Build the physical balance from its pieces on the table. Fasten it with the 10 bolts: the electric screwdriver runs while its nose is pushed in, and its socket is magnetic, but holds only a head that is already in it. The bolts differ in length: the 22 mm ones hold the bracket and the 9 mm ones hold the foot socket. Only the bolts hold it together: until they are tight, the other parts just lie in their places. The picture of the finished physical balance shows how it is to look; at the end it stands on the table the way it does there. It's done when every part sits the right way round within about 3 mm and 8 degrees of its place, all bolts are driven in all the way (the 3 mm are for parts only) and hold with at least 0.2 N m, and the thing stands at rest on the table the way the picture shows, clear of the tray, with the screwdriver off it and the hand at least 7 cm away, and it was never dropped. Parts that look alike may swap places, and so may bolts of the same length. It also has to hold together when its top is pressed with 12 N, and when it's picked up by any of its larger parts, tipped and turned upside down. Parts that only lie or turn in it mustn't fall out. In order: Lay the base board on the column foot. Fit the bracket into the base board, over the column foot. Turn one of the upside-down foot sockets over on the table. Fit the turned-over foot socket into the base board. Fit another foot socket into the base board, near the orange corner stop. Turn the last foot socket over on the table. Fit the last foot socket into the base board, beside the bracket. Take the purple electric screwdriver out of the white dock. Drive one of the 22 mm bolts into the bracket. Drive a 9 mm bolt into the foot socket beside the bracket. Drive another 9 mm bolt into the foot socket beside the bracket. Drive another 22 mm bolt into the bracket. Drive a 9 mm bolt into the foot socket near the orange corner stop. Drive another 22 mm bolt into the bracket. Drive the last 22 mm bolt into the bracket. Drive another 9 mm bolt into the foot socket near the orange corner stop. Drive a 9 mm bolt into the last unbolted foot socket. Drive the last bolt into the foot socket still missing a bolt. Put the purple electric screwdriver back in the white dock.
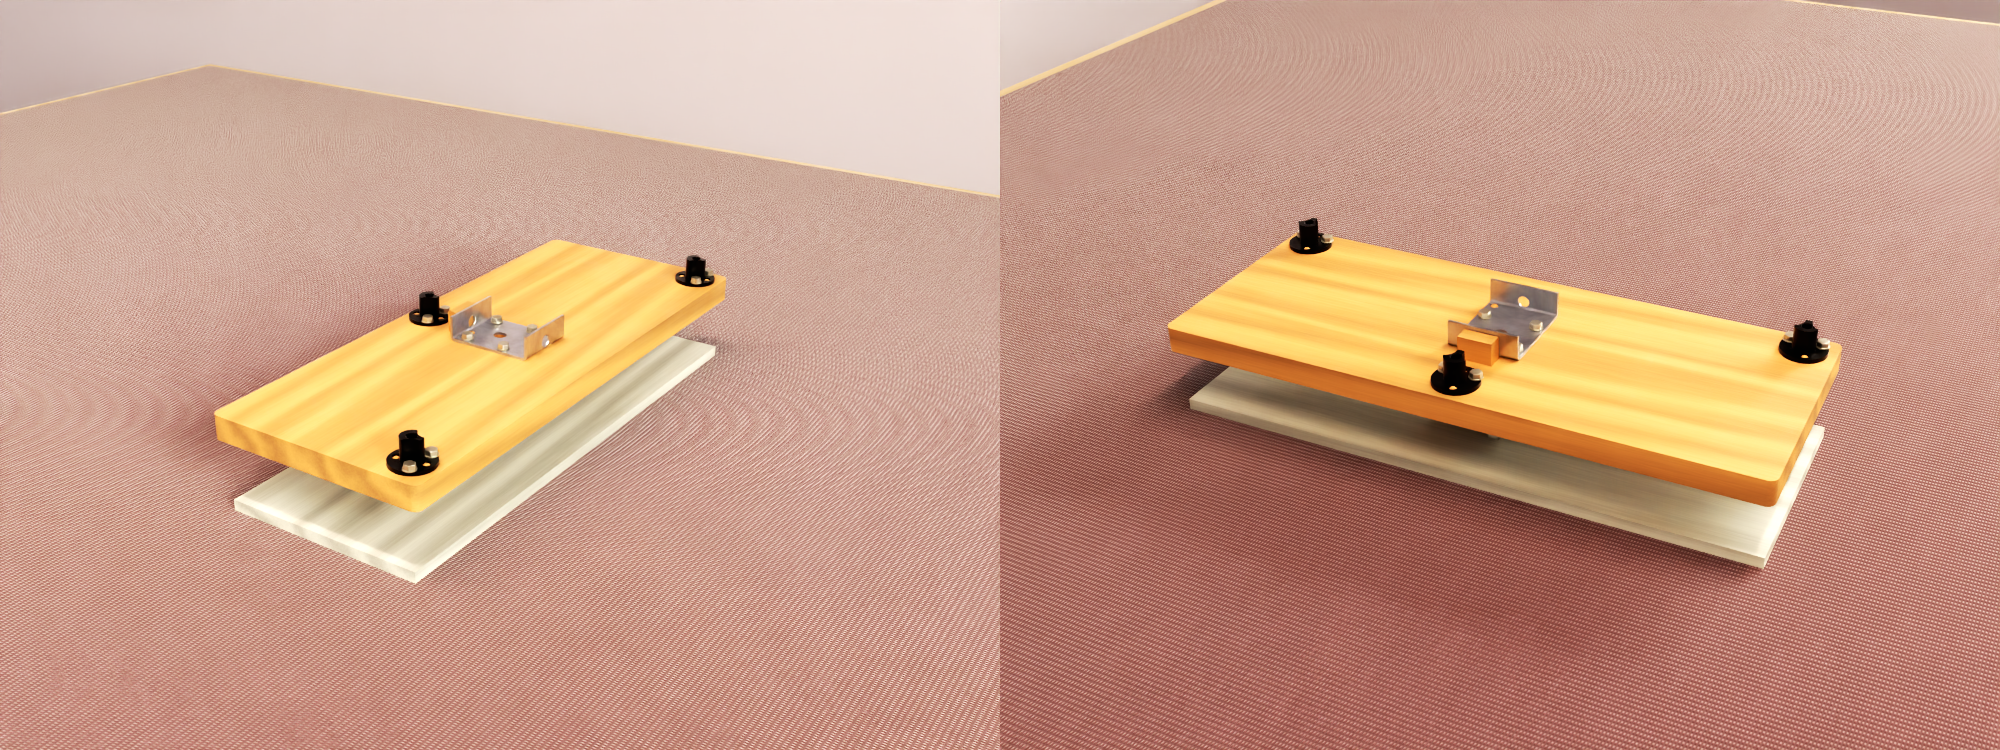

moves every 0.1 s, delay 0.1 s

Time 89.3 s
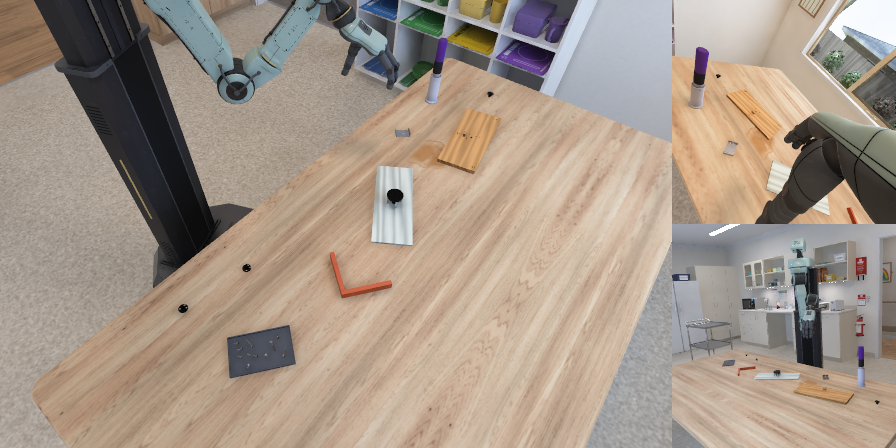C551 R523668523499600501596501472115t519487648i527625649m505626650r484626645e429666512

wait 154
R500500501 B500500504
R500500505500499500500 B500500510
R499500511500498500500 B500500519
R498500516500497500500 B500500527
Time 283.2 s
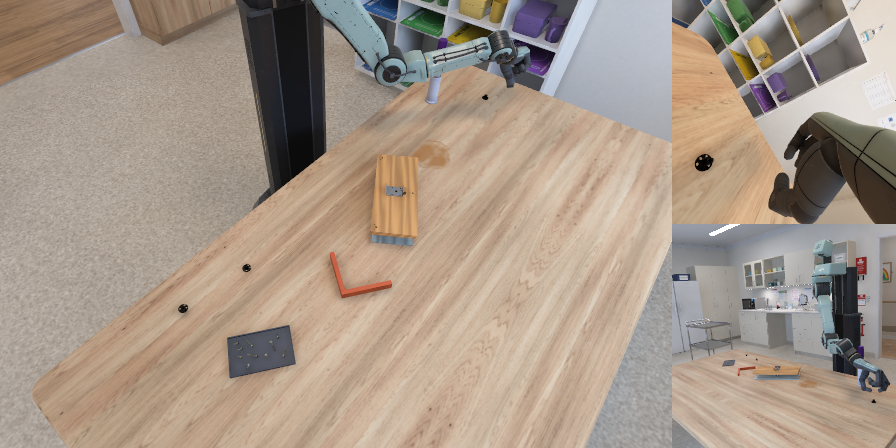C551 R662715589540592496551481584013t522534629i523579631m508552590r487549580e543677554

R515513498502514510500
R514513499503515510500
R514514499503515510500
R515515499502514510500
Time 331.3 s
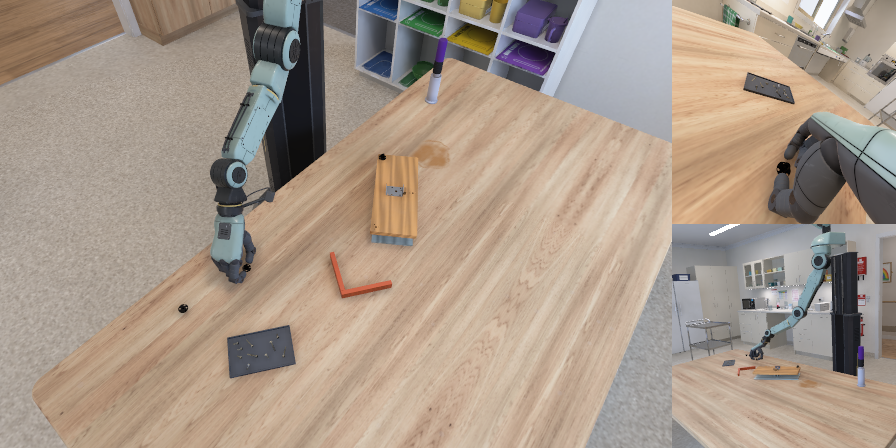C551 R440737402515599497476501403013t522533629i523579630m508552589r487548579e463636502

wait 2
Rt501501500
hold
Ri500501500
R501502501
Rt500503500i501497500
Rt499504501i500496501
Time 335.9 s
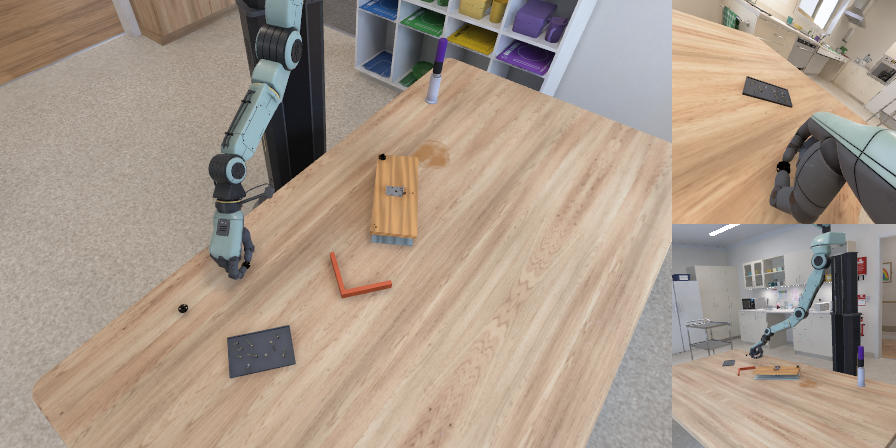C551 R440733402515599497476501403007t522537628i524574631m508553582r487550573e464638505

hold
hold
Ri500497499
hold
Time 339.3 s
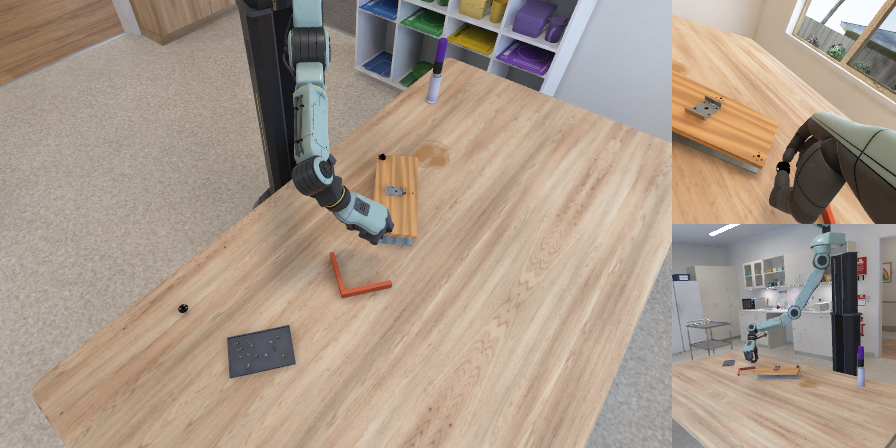C551 R523716418503599514598500481007t523537629i524573631m508553582r487550573e485632491

R513507504501493499500
hold
hold
Rt500502499
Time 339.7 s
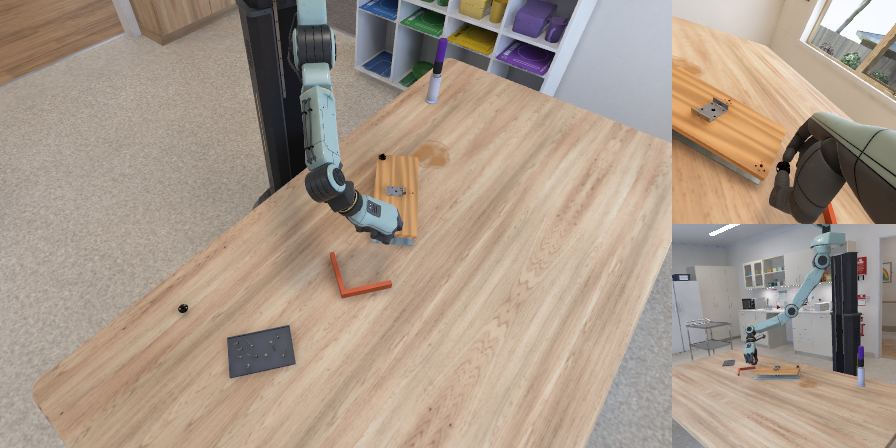C551 R526718419503599515599499487007t523537629i524573631m508553582r487550573e486630488

hold
hold
Rt500503499
hold
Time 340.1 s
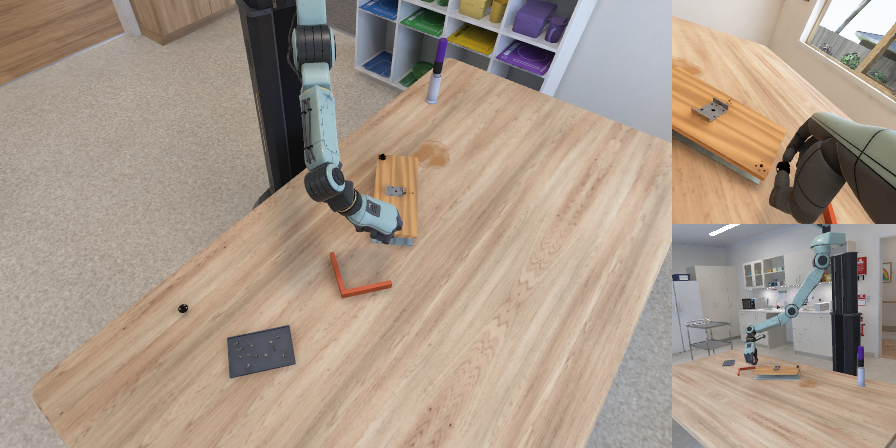C551 R526718419503599515599499487007t523537629i524573631m508553582r487550573e486630488

hold
hold
hold
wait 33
R501501503
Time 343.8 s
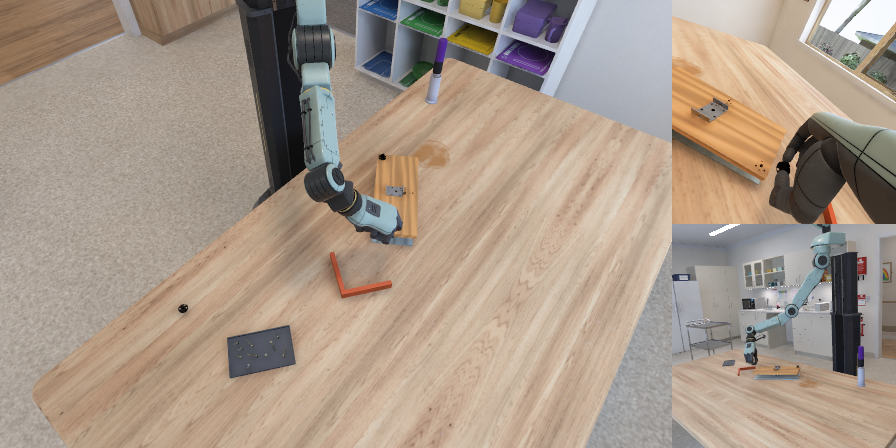C551 R526718419503599515599499487007t523537629i524573631m508553582r487550573e486630488

R502503510
R502504515
R502505517
R502506514500499500500t499502499
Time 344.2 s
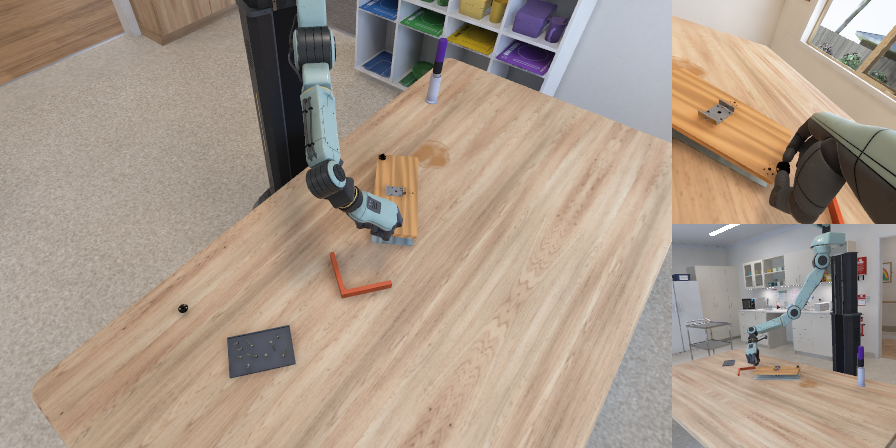C551 R527720424503599515599499487007t523537629i524573631m508553582r487550573e486634495

R501507509
R501506503
R500503501t500503499
hold
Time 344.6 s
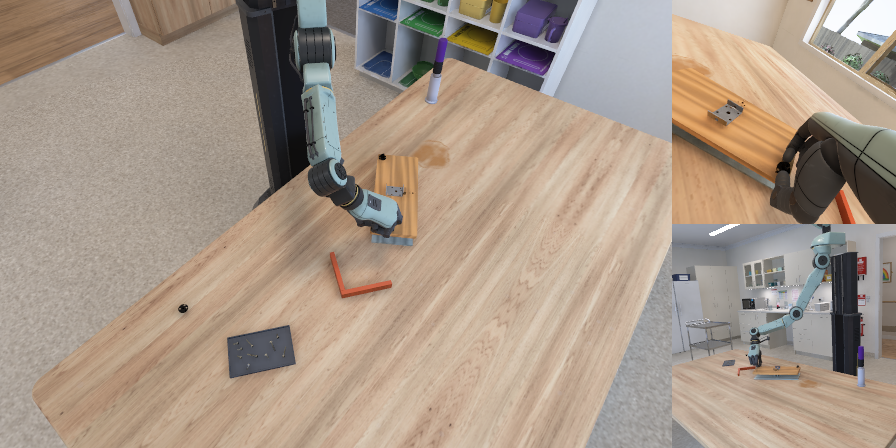C551 R528722427503599515599499488007t522537629i524573631m508553582r487550573e486635496

hold
hold
hold
hold
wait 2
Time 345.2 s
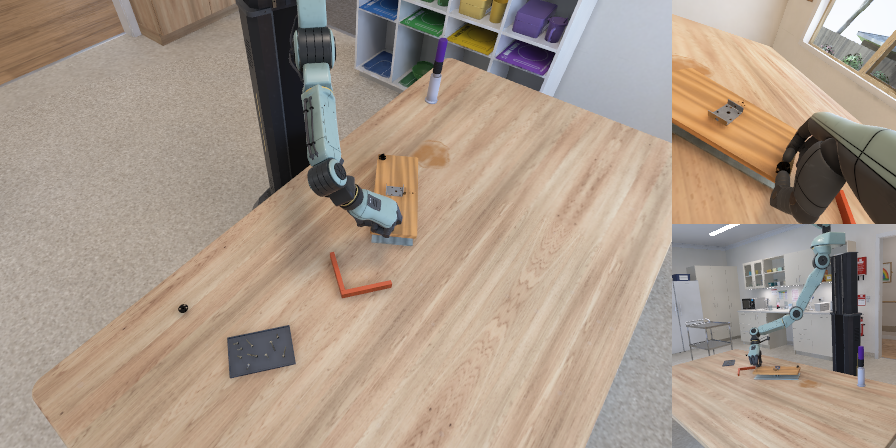C551 R527722427503599515599499488007t522537629i524573631m508553582r487550573e486635496

R500500500
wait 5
Rt501502500
hold
Rt501503499
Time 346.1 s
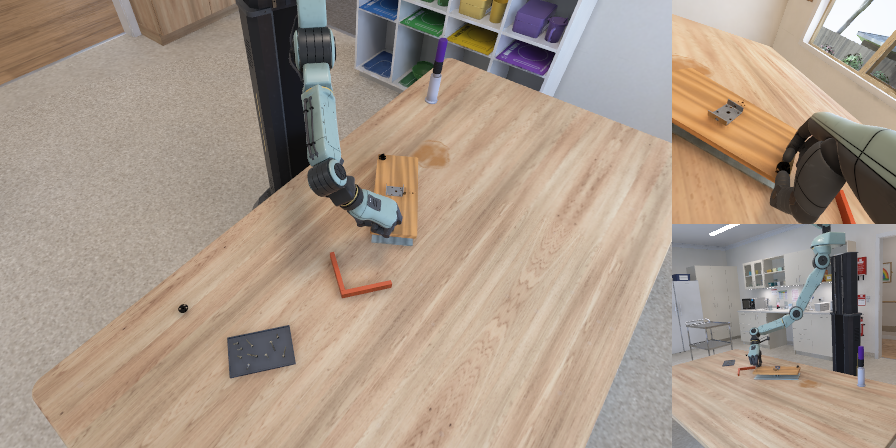C551 R527722427503599515599499488007t522537629i524573631m508553582r487550573e486635496

hold
hold
Rt500502499
R500501499
R500504499e500506501
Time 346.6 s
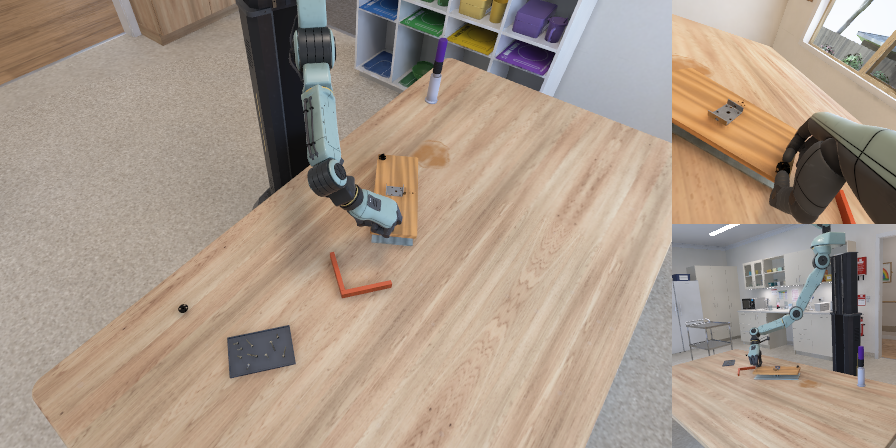C551 R527722427503599515599499488007t522537629i524573631m508553582r487550573e486635496

R500505500t500503499
R500504501
hold
Ri500498499
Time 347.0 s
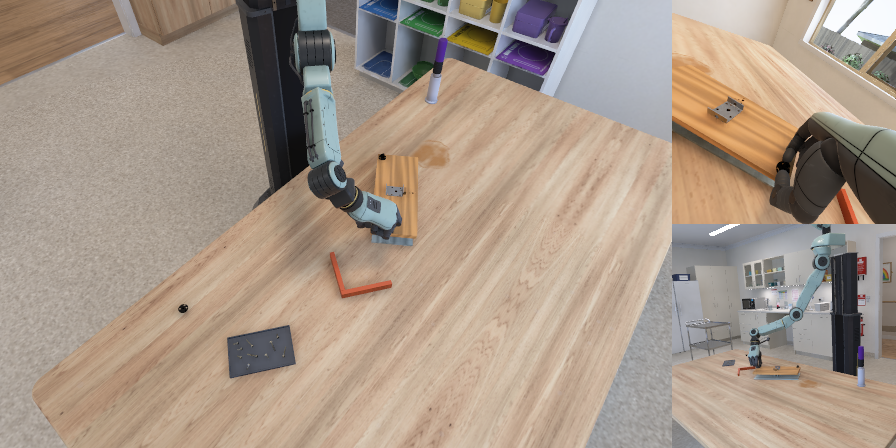C551 R527724426503599515599499488005t522538629i524572630m508553582r487550573e486636496

hold
hold
Rt500502499
Rt500501500i500499500
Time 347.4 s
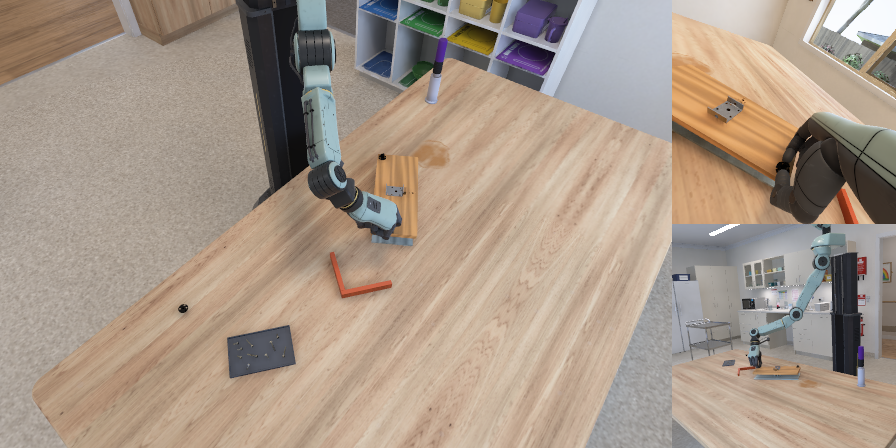C551 R527724426503599515599499488005t522538629i524571630m508553582r487550573e486636496

Rt500500501i500501500
Rt500499500i500502500m500500501r500500501
Rt500497500i499505500m500500503r500499503
Rt500495500i499505500
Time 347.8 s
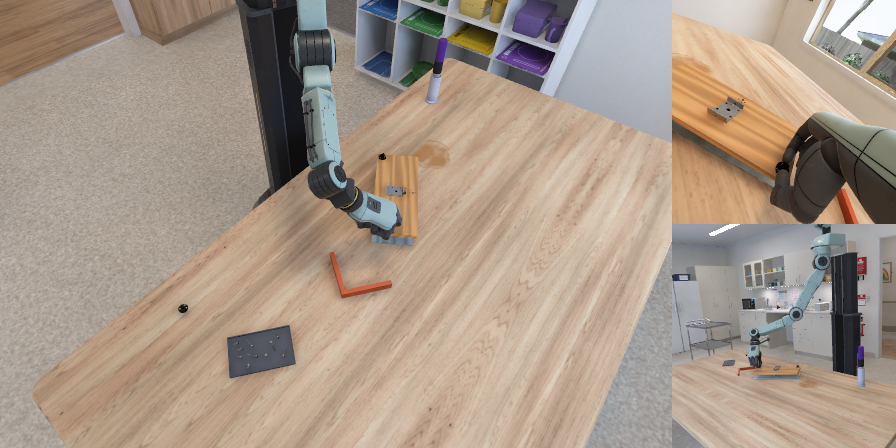C551 R527724426503599515599499488005t522538629i524573630m508553583r487549573e486636496

Rt500494502i499505500m500500503
Rt500495500i499504500m500500503r500500503
Rt500497500i500503500m499500503r500500503
Rr500500503
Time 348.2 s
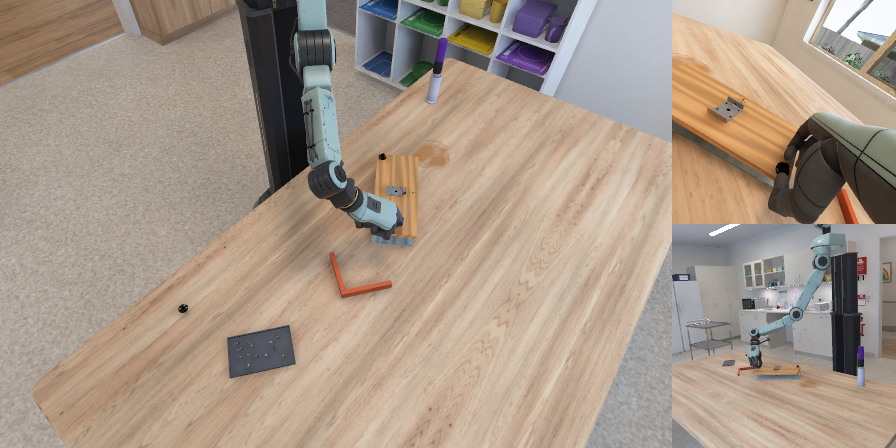C551 R527724426503599515599499488014t522532629i523579630m508553587r487548577e486636496

Rt500499500m500500502
hold
Rt500501500m500500501
hold
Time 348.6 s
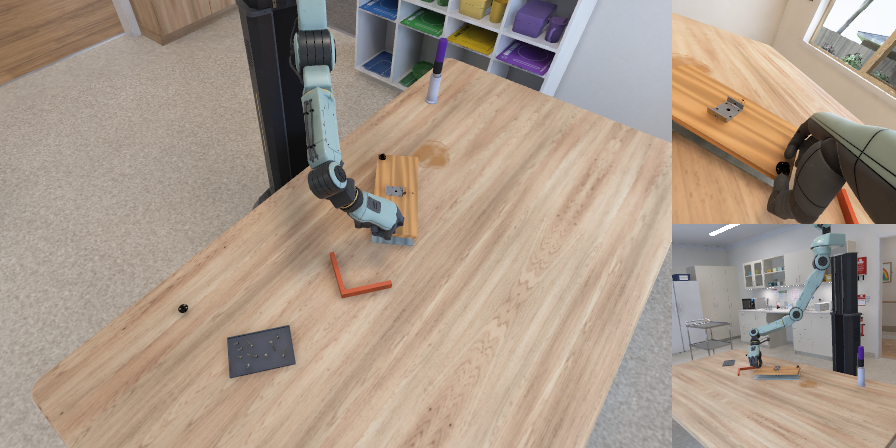C551 R527724426503599515599499488015t522532629i523580630m508553589r487548579e486636496

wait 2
R500498500i499500500
R500491501
R500486500
R502486497499500501500
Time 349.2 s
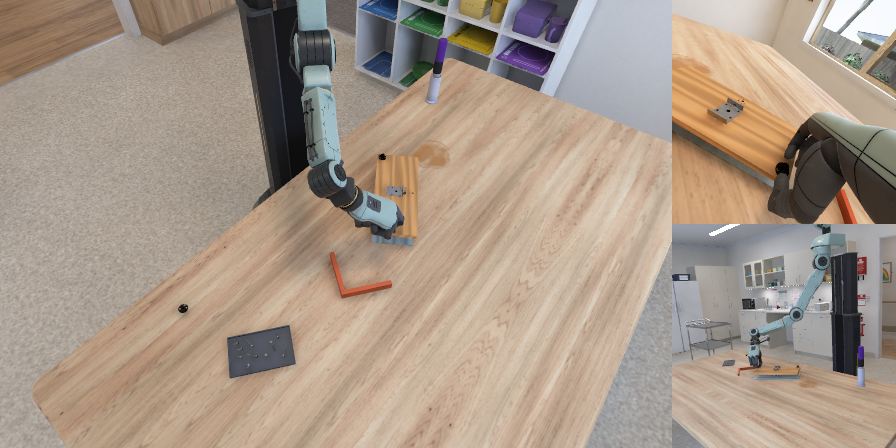C551 R527721427503599515599499488015t522532629i523580630m508553589r487548579e486637498

R506488494498500501500
R512491487497500500500
R519494480495500500500
R525497474492500501500
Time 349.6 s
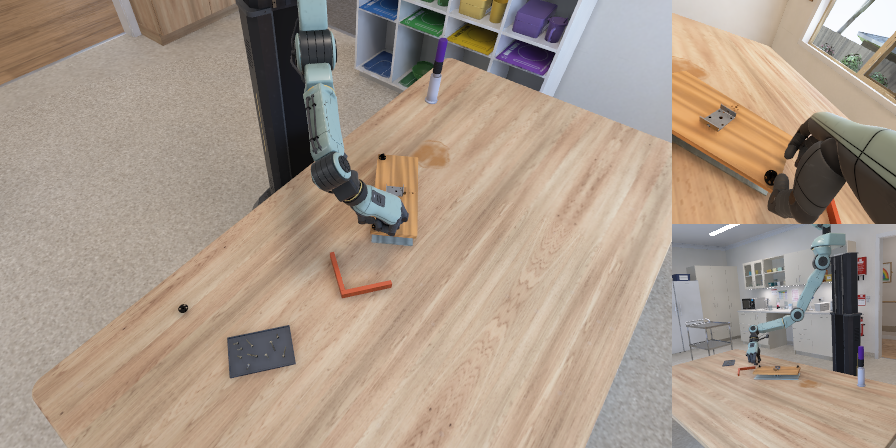C551 R531717422502599511599499488015t522532629i523580630m508553589r487548579e488636496

R529497470491500502500
R529497469491500501500
R527497471491500501500
R522499476492500501500
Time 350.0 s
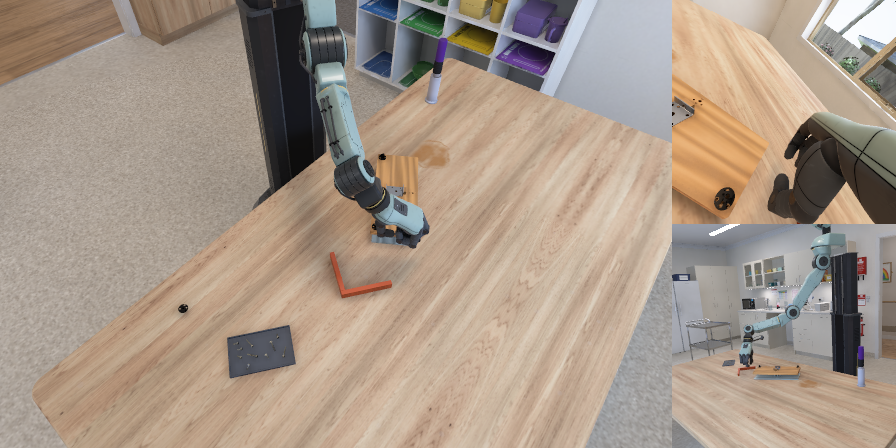C551 R543716409500600499599500488015t522532629i523580630m508553589r487548579e495629486

R516499483494500500500
R508499492
R502500498
hold
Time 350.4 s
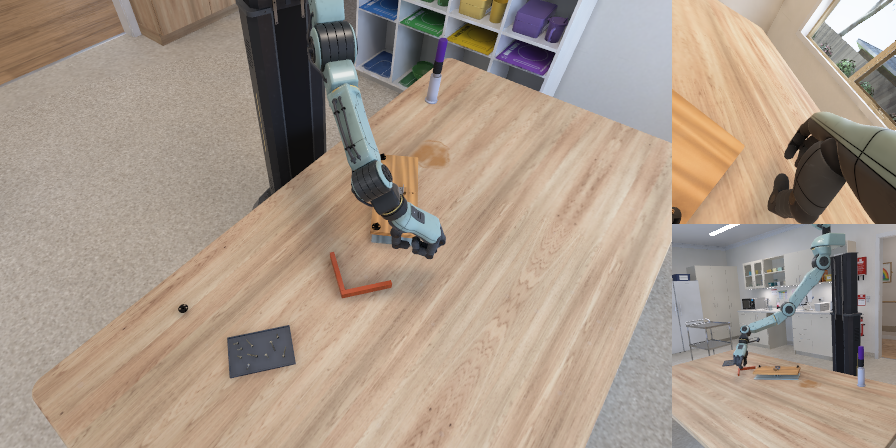C551 R549715403499600492599500488015t522532629i523580630m508553589r487548579e498625482

hold
hold
hold
hold
hold
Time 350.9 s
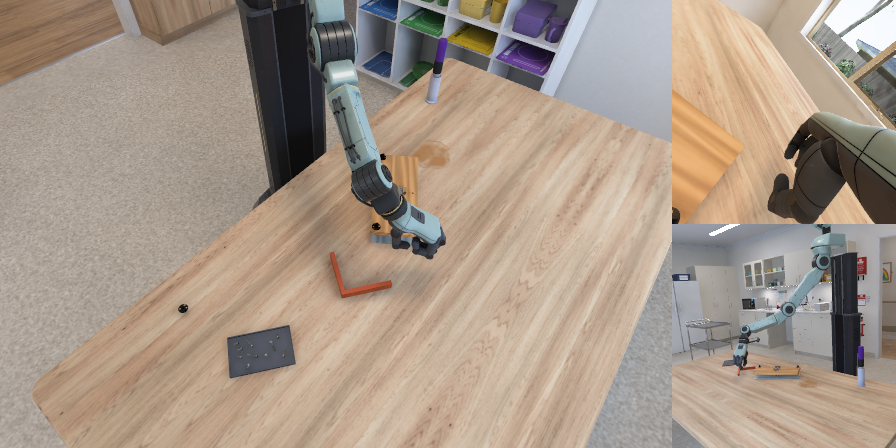C551 R549715403499600492599500488015t522532629i523580630m508553589r487548579e498625483

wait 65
Rt500500501i500501502
Rt500495507i498508510
Rt500480518i496523518
Rt500467519i497536516
Rt501463511i499533507
Rt499476502i501517500
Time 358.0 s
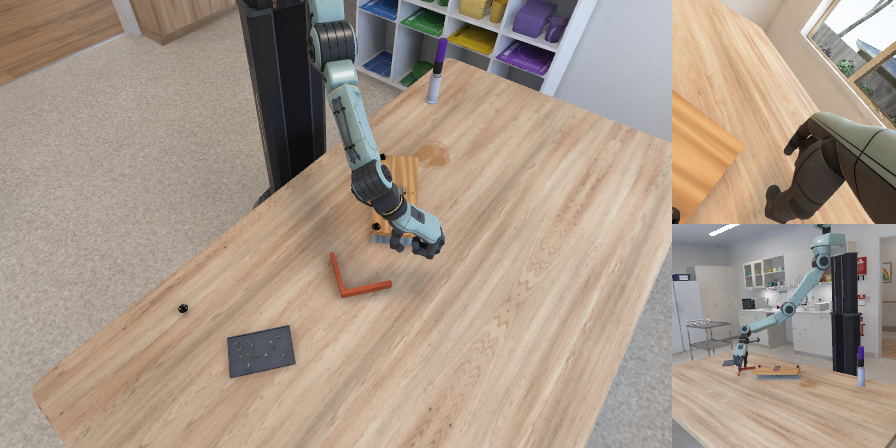C551 R549715403499600492599500488057t522506649i519613650m508553589r487548579e498626483

Rt498489498i501507498
Rt497495498
Rt498497499
hold
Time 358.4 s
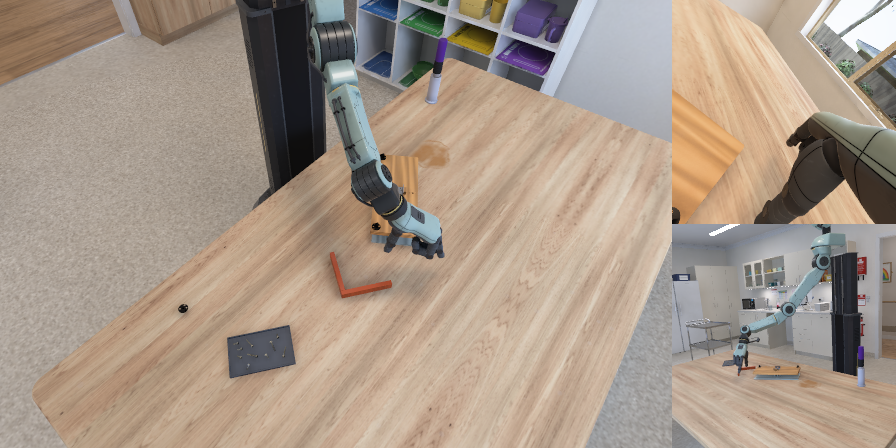C551 R549715403499600492599500488079t520488648i520622650m508553589r487548579e498626483

hold
hold
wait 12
Ri499500500
R493499499500503499500t500504501i500496500
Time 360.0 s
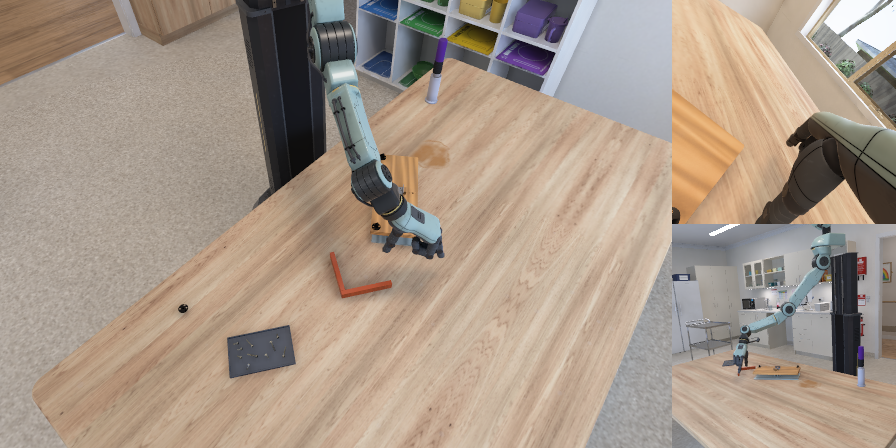C551 R549715403499600492599500488081t520487647i520621650m508553589r487548579e498626483

R481497497501508496500t500507501i500493500
R470496497502511494500t500510501i500491500
R463495496502514492500t500510500i500491500
R460494496502516491500t500510500i500490500
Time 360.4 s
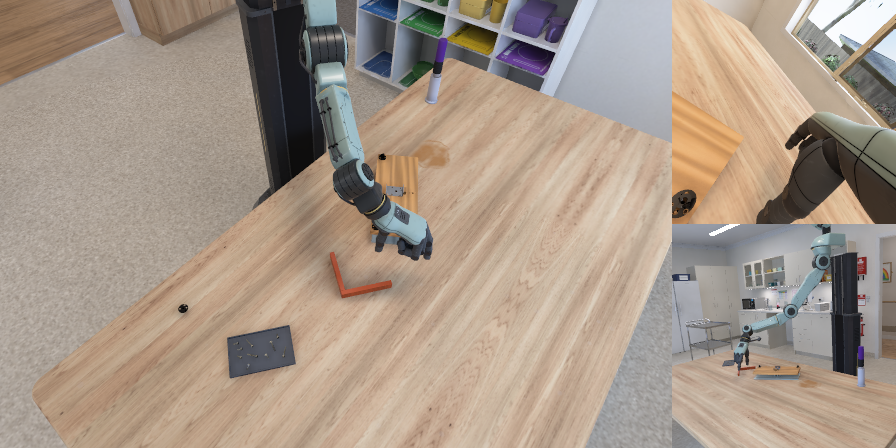C551 R538714401507600494596492472065t520497649i520611650m508553589r487548579e490631489

R460494496502516491500t500510500i500489500
R460494496502516492500t500511500i500489500
R459494496502516492500t500511500i500489500
R458493495502516491500t500511500i500489500
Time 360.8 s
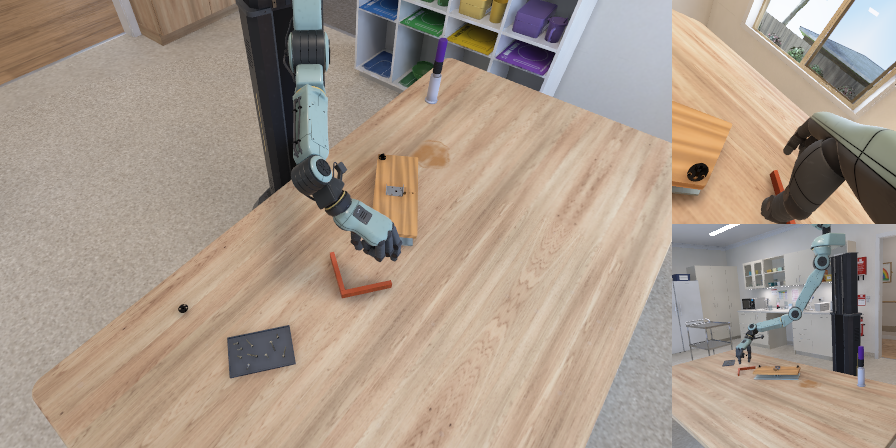C551 R520710399519598494584481449045t520511649i520597650m508553589r487548579e481637496

R457493495502516491500t500511500i500489500
R458493496502516492500t500510500i500494500
R459493496502516492500t500510500i500495500
R459494496502516492500t500501500i500496500
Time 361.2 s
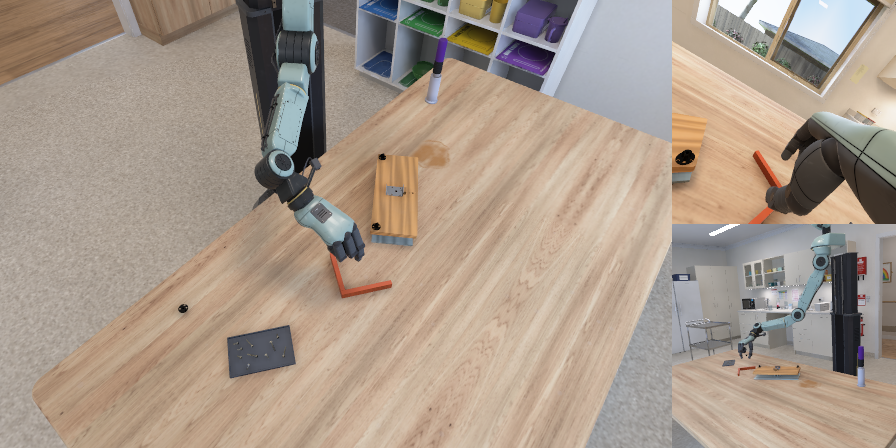C551 R502707396530595491566473430027t520523649i520587650m508553589r487548579e474639502

R460494496502516491500t501510498i502485497m500500497r500500498
R460494496502516491500t502522495i504474493m500500496r500500496
R459494496502516492500t502528493i504473492m500500496
R459494496502516492500t501518495i502487496m500500496r500500497
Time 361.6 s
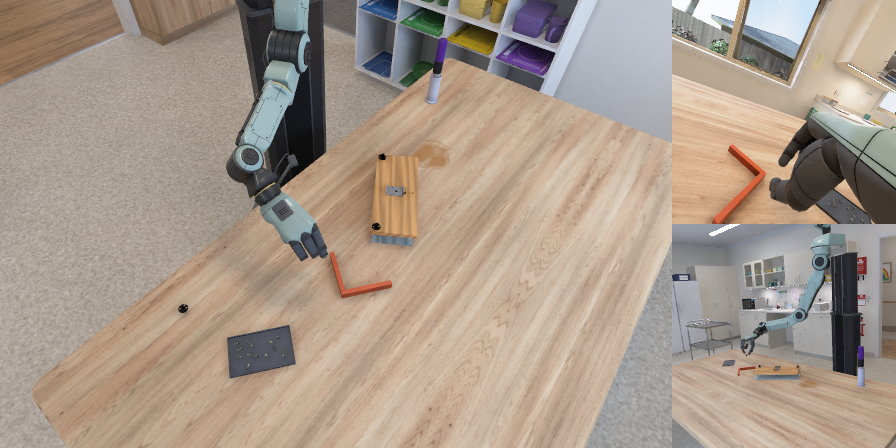C551 R485704394540591486542468415000t521543645i524562644m508553586r487549576e468640505

R459494496502516492500t498485504i496522506m500500503r500500504
R459494496503516492500i496523506m500499504
R459494496502516491500
R459494496502516492500m500500502
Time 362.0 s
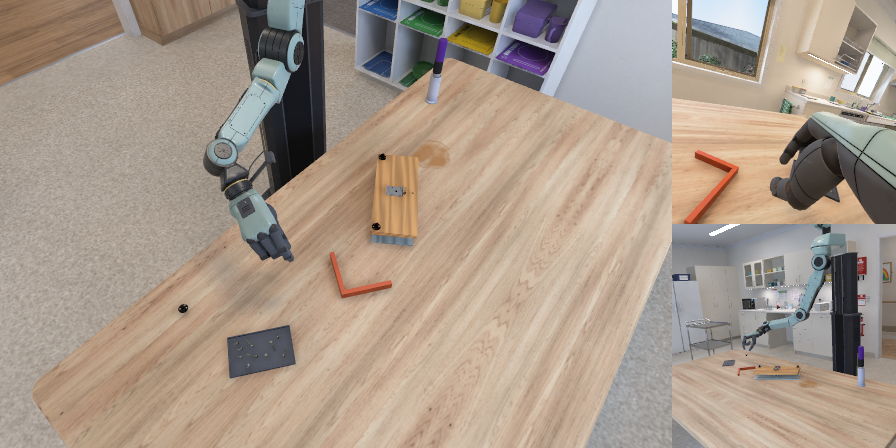C551 R467701392548585478516467407018t519530648i520583650m508552588r487548579e463640507

R460496497502517492500
R461495497502516492500
R461494497502516492500
R459493496502516492500
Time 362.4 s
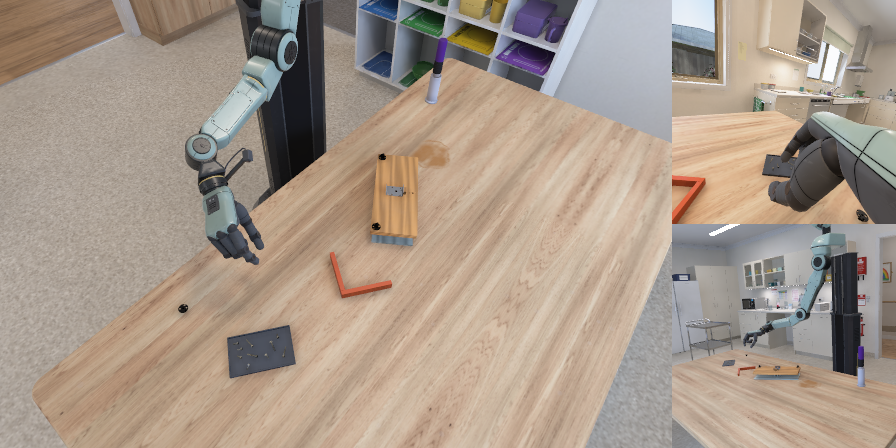C551 R449698390552579469488471405020t519528649i520584650m508552589r487549580e459640508

R459494497502516491500
R459494497502517492500
R460495497502517492500
R460495496502516492500
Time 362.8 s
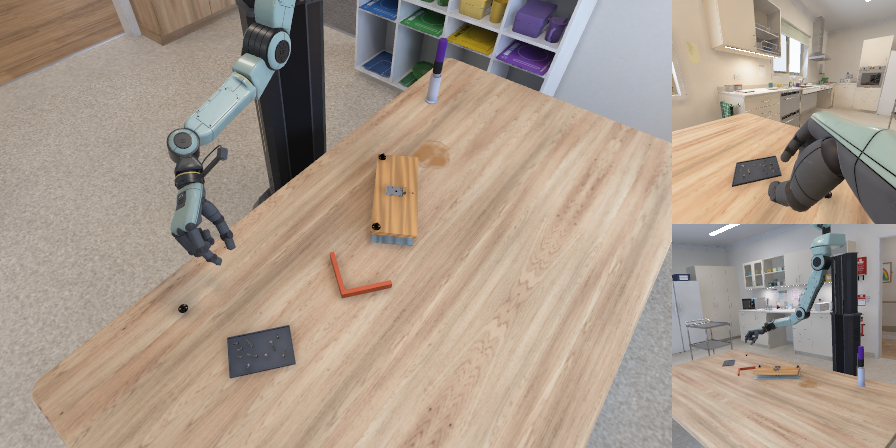C551 R431695388554573458461477411020t519528649i520584650m508552589r487549580e455638508

R461494496503516492500
R461493496503516492500
R460493496502516492500
R459494497502517492500
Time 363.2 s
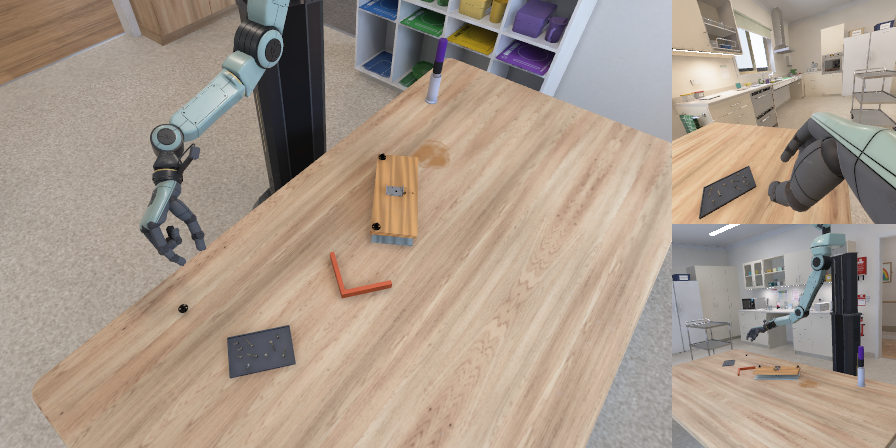C551 R413692385552568448438488422020t519528649i520584650m508552589r487549580e449636506

R461494498502516492500
R466494498502514493500
R471494497502513494500
R482497498501509496500
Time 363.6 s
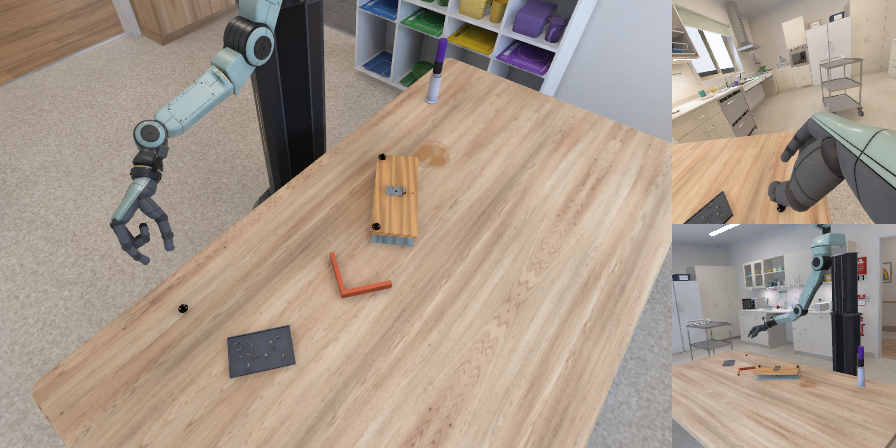C551 R397690384547564439422499437020t519528649i520584650m508552589r487549580e445633503

R493499499
R499500500
hold
hold
hold
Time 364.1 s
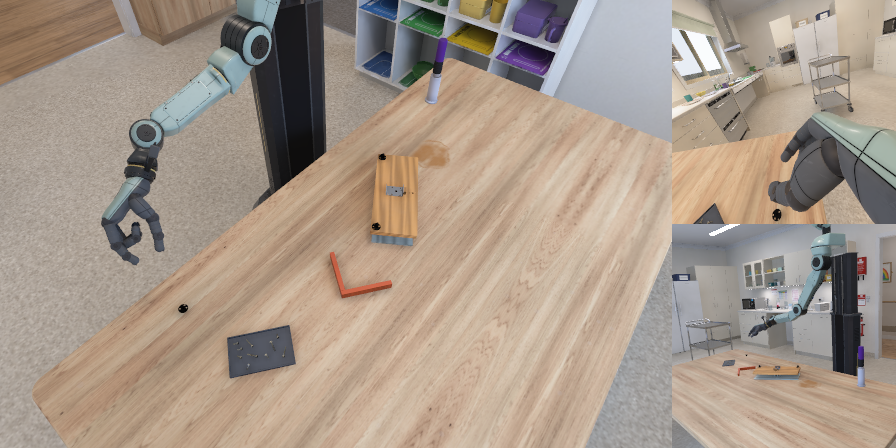C551 R395689383546563438420500440020t519528649i520584650m508552589r487549580e444632503

R500503500e501506501
R500509500e501512501
R501516500e501517500
R500521500e501521500
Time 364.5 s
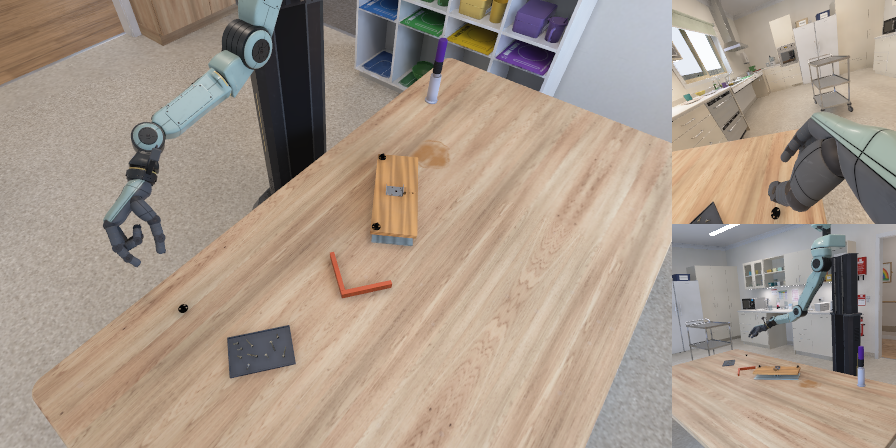C551 R395693383546563438420500440020t519528649i520584650m508552589r487549580e444637503

R500525500e500527500
R500529500e501531500
R500532500e501536500
R500533499e501542501
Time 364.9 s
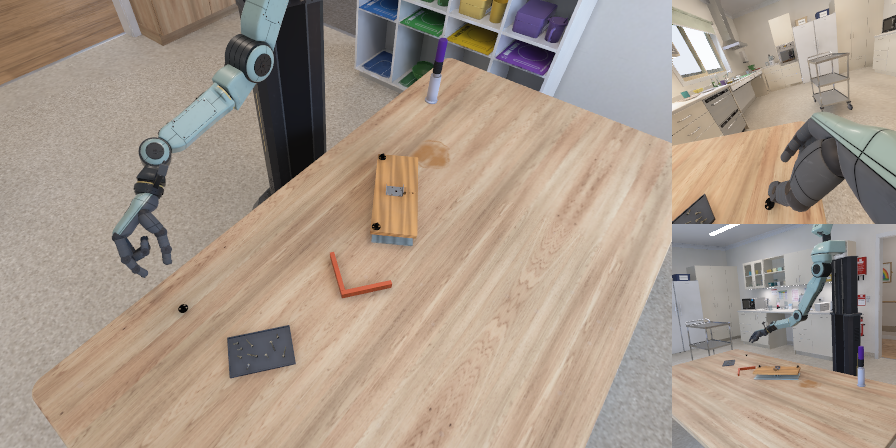C551 R395706383546563438420499440020t519528649i520584650m508552589r487549580e444647503

R499534499e501547502
R499533499e501551502
R499530498e502554503
R499527498e502555504
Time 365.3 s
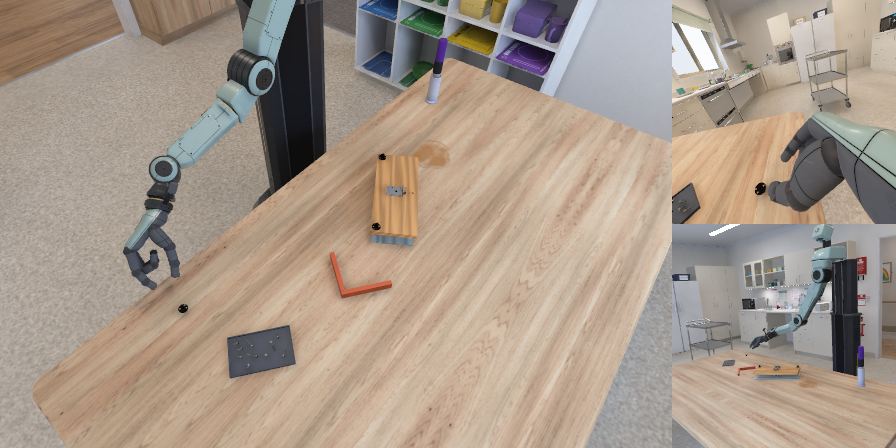C551 R396720384545564437419499441020t519528649i520584650m508552589r487549580e444656502

R498522498e502553504
R497517498e502549504
R498510497e502541504
Re502531503
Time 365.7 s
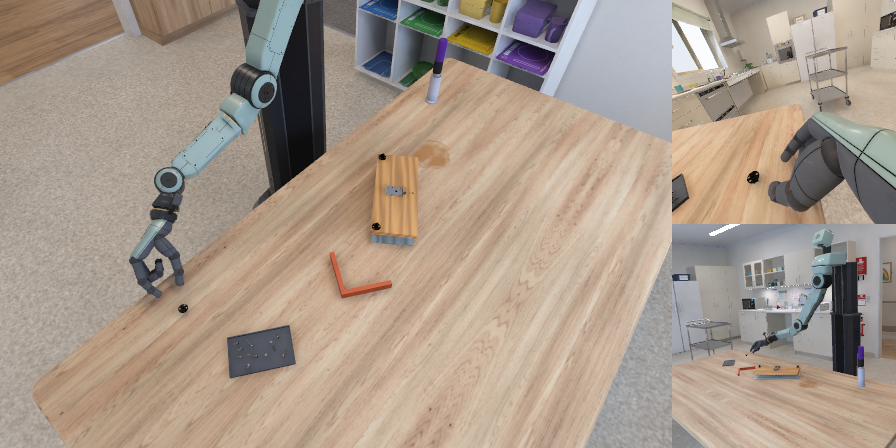C551 R396728383545564437419499441020t519528649i520584650m508552589r487549580e444666502

R499501499e501520502
R499500500
hold
hold
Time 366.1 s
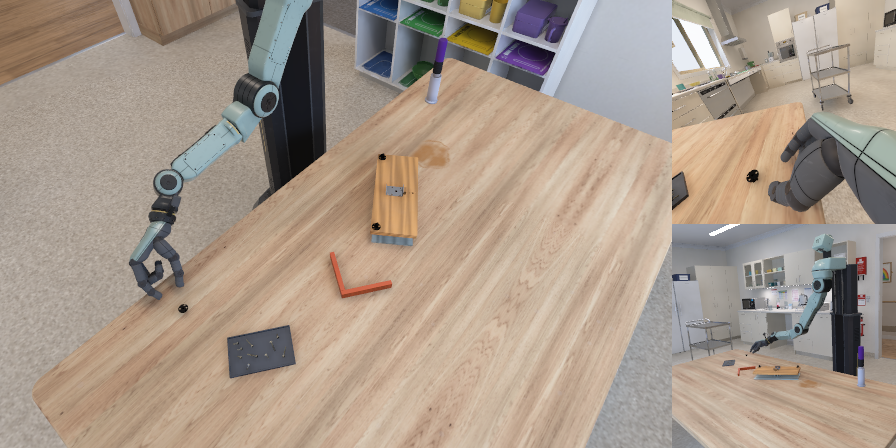C551 R395728383546563438420499440020t519528649i520584650m508552589r487549580e444672503

hold
hold
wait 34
R501500499
R506502494
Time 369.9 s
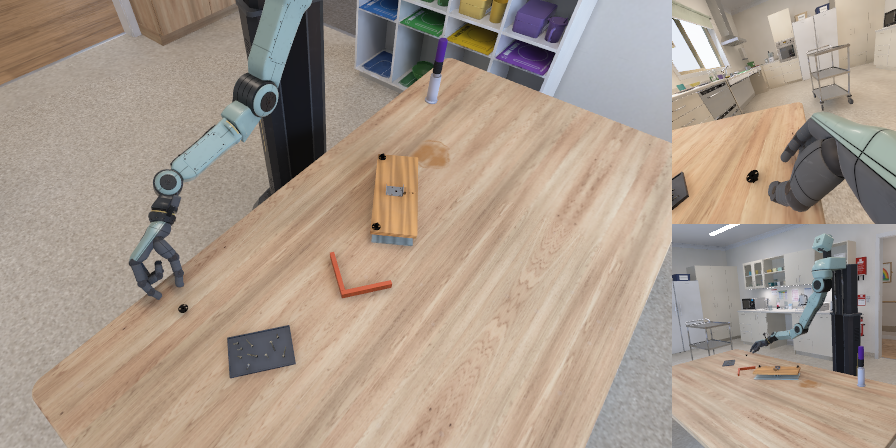C551 R395728383546563438420500440020t519528649i520584650m508552589r487549580e444671503

R512504487
R514505484501499500500
R513505484501499501500
R512504486500499501500
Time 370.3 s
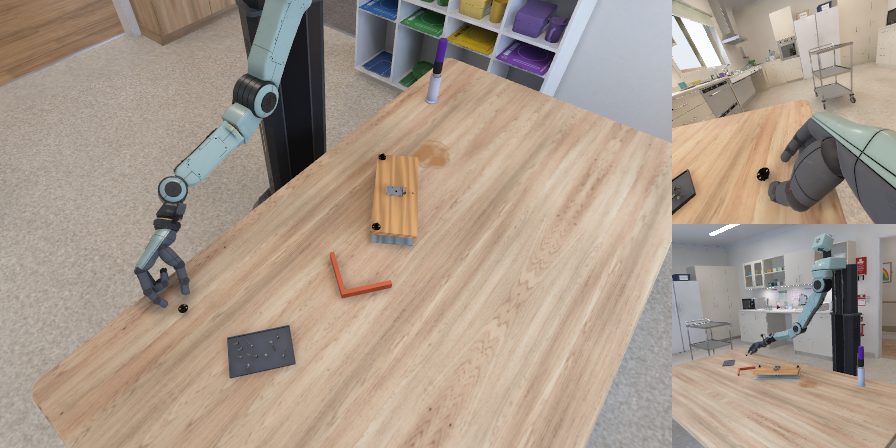C551 R401730377547564439421500439020t519528649i520584650m508552589r487549580e445669498

R510504490
R509502491
R507502493
R505501496
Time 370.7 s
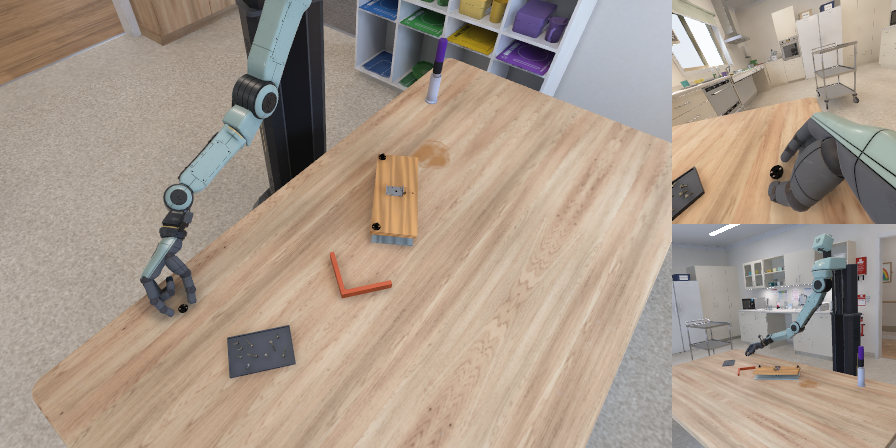C551 R405731373547564439421499439020t519528649i520584650m508552589r487549580e445667495

R502501499
hold
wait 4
R500501500
hold
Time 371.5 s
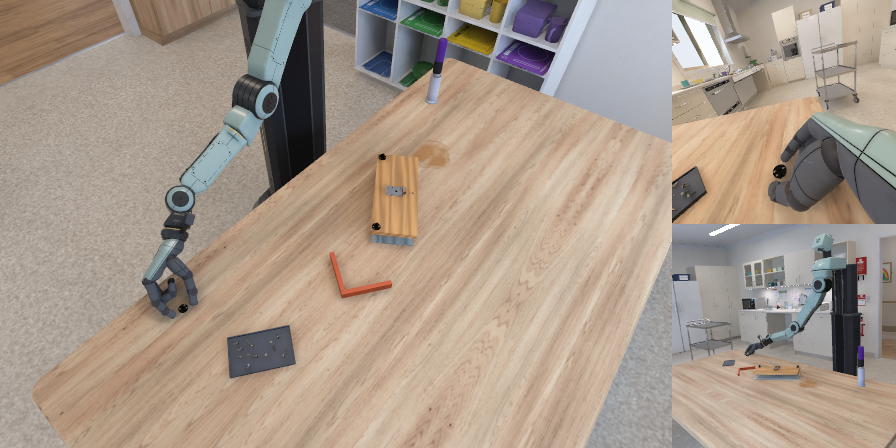C551 R405732372547564439421499439020t520528649i520584650m508552589r487549580e446667495

hold
hold
hold
hold
Rt499500500
hold
hold
hold
Rt498500500
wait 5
Rt498500500
R500501498
hold
hold
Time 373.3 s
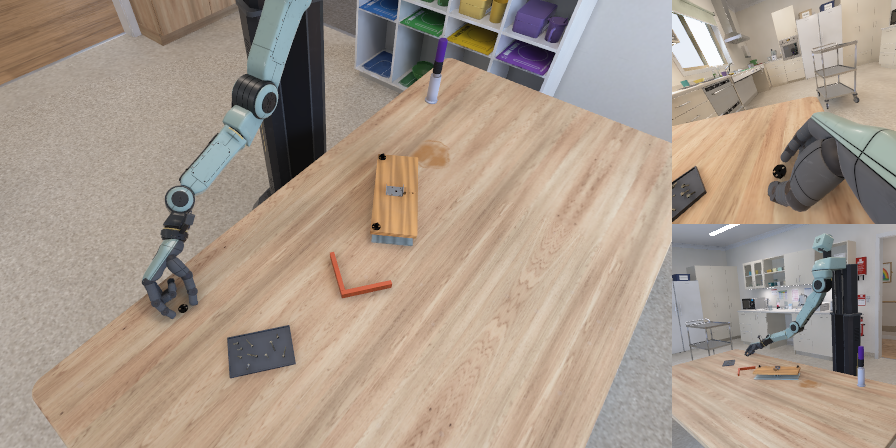C551 R405732372547564439421500439021t520528649i520584650m508552589r487549580e445667494

hold
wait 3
R500502499
Rt498501500
R501502499t497501500
